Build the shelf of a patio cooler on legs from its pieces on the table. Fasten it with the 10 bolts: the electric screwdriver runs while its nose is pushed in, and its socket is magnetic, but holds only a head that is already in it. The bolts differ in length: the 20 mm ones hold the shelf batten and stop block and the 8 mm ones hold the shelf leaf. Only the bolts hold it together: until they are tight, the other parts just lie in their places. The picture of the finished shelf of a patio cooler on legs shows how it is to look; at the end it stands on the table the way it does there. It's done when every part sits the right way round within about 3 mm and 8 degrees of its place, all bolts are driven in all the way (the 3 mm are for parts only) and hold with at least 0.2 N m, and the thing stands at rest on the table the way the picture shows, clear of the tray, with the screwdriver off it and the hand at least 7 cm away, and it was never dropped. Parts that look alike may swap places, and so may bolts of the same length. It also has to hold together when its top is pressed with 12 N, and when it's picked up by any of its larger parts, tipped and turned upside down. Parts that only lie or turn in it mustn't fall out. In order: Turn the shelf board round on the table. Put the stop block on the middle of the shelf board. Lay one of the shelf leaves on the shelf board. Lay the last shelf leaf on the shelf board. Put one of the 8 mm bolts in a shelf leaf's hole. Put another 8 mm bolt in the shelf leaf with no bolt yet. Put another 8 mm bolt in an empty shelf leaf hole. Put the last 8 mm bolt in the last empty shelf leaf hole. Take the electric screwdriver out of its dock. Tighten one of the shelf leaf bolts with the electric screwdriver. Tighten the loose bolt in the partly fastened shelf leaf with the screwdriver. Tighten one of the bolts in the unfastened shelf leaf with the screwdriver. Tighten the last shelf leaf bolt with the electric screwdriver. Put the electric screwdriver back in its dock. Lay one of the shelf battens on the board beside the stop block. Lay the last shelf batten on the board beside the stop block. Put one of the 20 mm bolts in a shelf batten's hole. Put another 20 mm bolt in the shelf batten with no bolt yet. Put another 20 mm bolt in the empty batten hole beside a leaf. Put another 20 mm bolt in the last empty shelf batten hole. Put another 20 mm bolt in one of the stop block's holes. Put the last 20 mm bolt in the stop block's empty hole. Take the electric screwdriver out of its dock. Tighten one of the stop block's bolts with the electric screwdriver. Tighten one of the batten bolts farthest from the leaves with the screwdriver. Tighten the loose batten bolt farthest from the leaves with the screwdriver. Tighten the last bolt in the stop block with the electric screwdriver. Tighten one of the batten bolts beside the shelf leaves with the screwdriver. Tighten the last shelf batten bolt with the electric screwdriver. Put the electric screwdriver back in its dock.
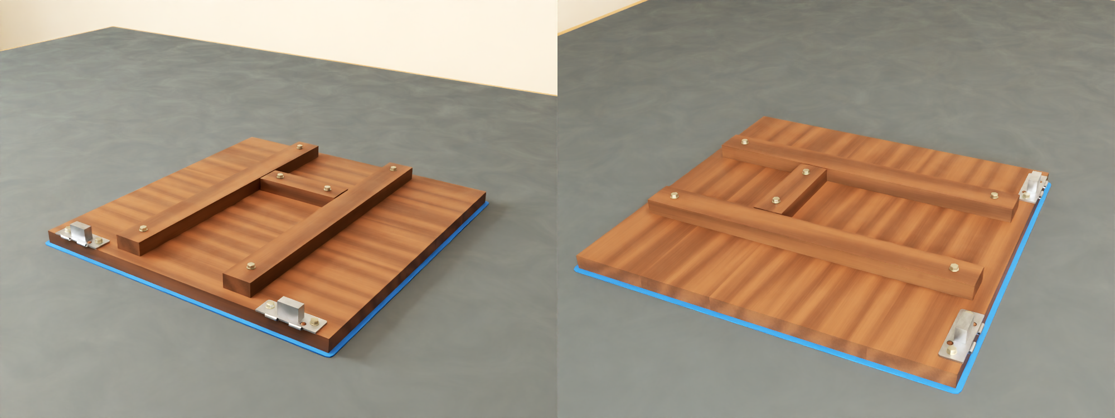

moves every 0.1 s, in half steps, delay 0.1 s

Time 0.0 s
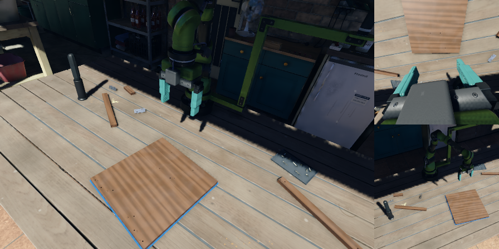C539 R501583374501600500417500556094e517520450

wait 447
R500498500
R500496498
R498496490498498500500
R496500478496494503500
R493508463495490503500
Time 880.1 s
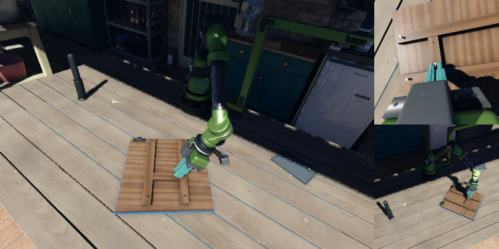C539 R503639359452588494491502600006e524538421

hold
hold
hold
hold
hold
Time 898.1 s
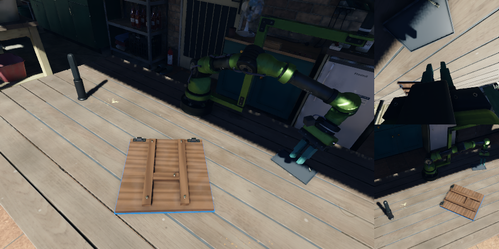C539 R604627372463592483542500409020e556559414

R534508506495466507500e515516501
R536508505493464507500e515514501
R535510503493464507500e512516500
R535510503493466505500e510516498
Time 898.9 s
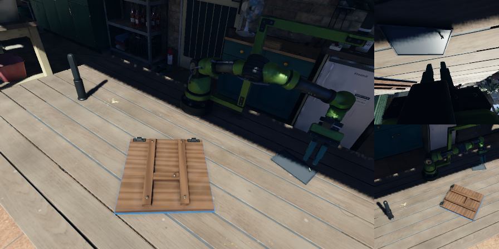C539 R619631374470585457583500444020e562565414

R527516503490466502500
R523520504490466502500
R519520504493468504500
R513522504495474503500
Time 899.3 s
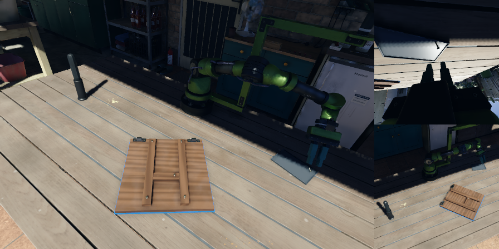C539 R625635374481581444595500467020e562566414

R510518500496480501500
R506514501498488498500
R502510502
hold
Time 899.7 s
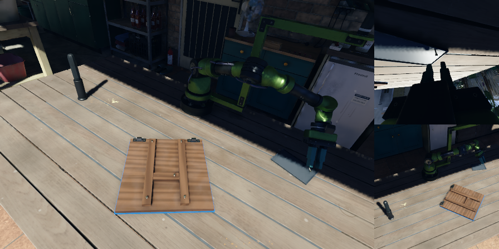C539 R627639375490579439598500483020e560567412

hold
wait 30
R502502500498498500492
R502508500e499510496
R504514499500496500500
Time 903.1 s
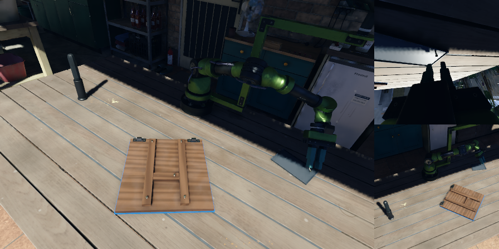C539 R627640375490579439599499483020e560567412

R505520497
R506520499500496500500
R504518499
R502512500
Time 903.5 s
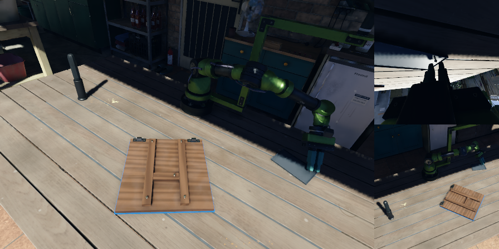C539 R628643374491579439599500485012e561570411

R502506500
R500504500
hold
hold
R500504500500500500488
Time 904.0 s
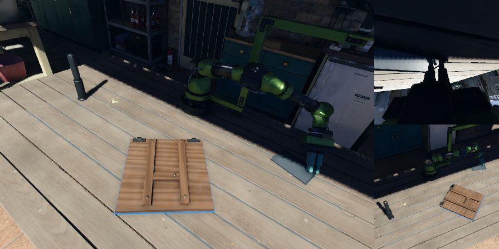C539 R628645374492578439599500486012e561571411

hold
hold
hold
hold
hold
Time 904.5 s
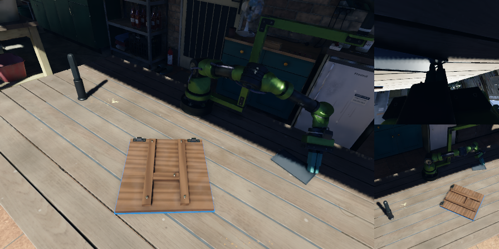C539 R628645374492578438599500486006e561571411

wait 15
R498502500
R498496498
R492486500502504500500
R478476502500510500500
R458470504500518500500
R436468505500524502500e466470494
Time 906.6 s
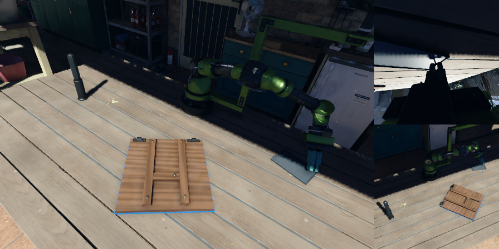C539 R626642375490579439598499483006e560569411

R420472508500528502500
R410480510500532500500
R404486509500534500500
R402490509500532500500e445474492
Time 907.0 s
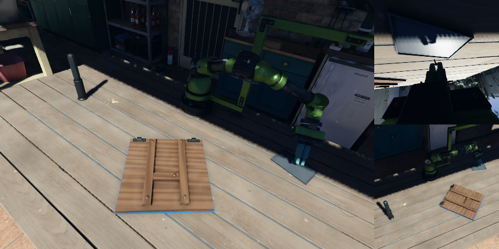C539 R610636376478578442593499463006e551561410

R400492510502532502500
R402494511502534502500
R403494513500534500500e445480499
R403496515500532500500
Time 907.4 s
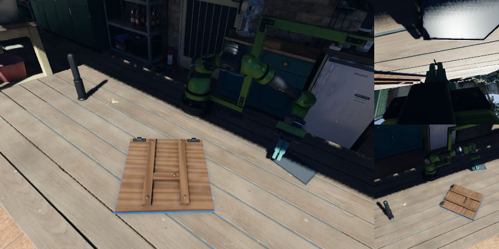C539 R588634378464579450581500442006e539555410

R403498513500532502500e441486499
R402502511500534502500
R402502511500532500500
R400502512500532500500e432488507
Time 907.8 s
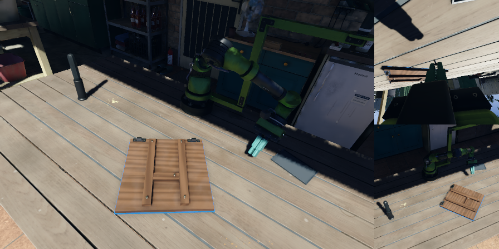C539 R567634381453579460564500423006e526552410

R398502512500532500500
R398502512500532502500
R402504511500532502500e434494517
R404506511500532500500
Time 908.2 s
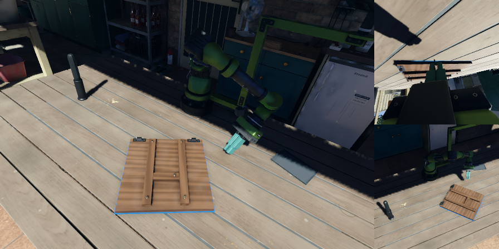C539 R548634384446579470547499412006e511549413

R406508510500532500500
R410514510500532500500e444504517
R420520508500530500500
R438524506500524500500
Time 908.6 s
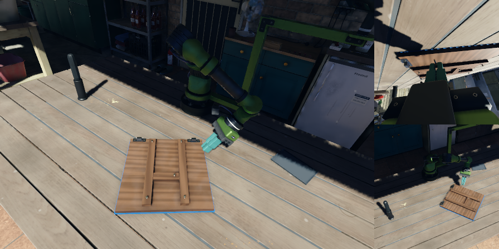C539 R524636386440579486521499402006e497549417

R456522505500516500500
R478518500500508502500
R494512499
R502508500500500500500
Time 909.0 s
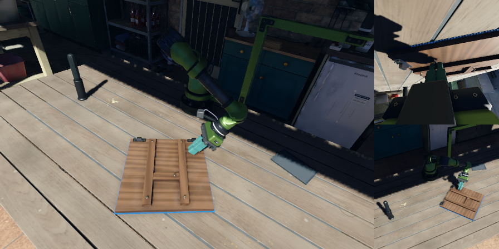C539 R514641388439579494508499400006e492551418

R502506500
hold
hold
hold
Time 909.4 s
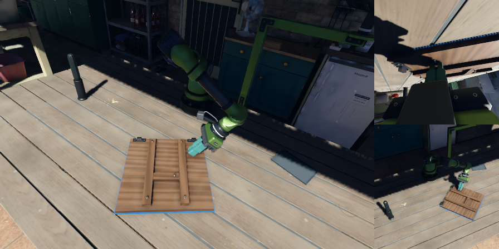C539 R514642387438579495508499400006e492552417

R500500500
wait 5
R500500500500500500515
R500500500500500500508
hold
hold
hold
hold
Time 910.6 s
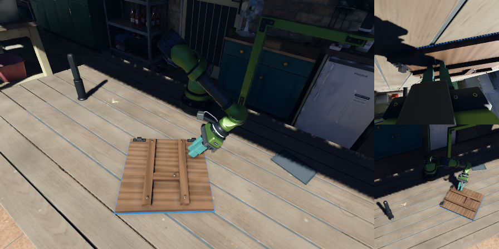C539 R514642387438579495508499400017e492552417

hold
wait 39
R500498500500502500500e496506499
R500494500
R500492500500508500506
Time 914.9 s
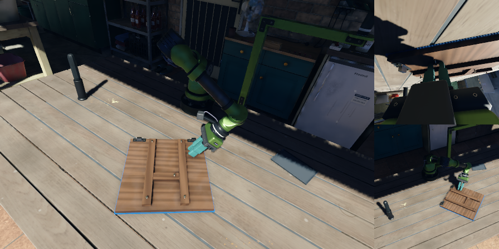C539 R514642387438579495508499400014e492553417

R500490500500516502500
R500490500500522502500
R500492500500530502500
R500494500501534504500
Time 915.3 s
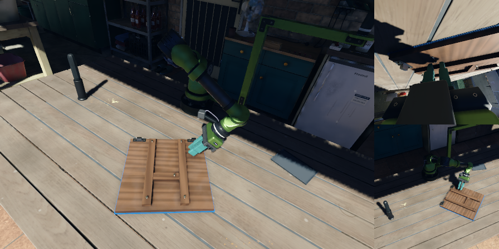C539 R514640387438578502497500400020e493553416

R500494500501536504500e509514486
R502496500501536504500
R502496500501536504500
R500496500501536504500
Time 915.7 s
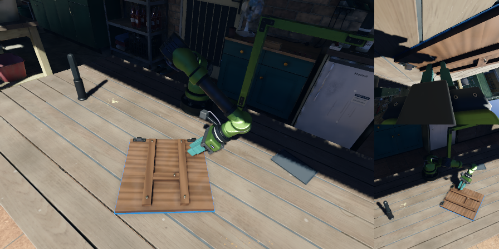C539 R515639387438576519470500405020e495555414

R500496500500538502500
R502496500502536502500e498516490
R500496500503536504500
R500496500503536504500
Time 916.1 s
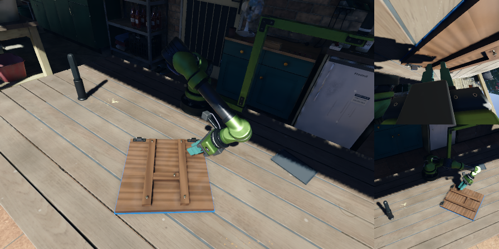C539 R515638387445575537445500417020e496558412

R502496500502536502500
R502496502502536502500
R502498502503536504500
R502498500503536504500e489518496
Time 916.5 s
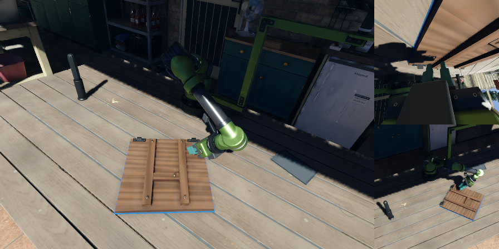C539 R515637387454573550426500432020e496560410

R502498500502536502500
R500496500502536502500
R500496500502536502500
R502498500502536502500
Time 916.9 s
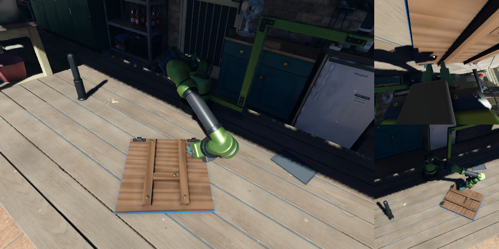C539 R516636387470571564409500458020e494564410

R502498502502536502500
R502498502504536499500e474520505
R504498499504536499500
R504498499502536500500
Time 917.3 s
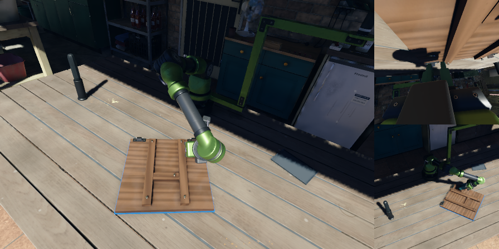C539 R516636387489569571401500485020e489567410

R502498500502536502500
R502498500504536499500
R502498500504536499500e464524513
R504498499504536499500
